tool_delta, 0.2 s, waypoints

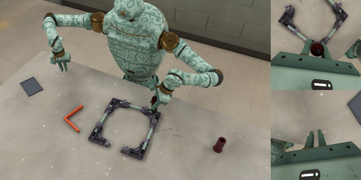R -446 1012 1082, 1 100 0, -100 1 -7, 15. L 89 961 760, -43 90 -3, -7 -1 100, 32. Base. Camera 1134, 0 74 67, 100 0 0

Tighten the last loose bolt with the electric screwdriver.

R501500501500500500501 L500500504500501500490 B500499500
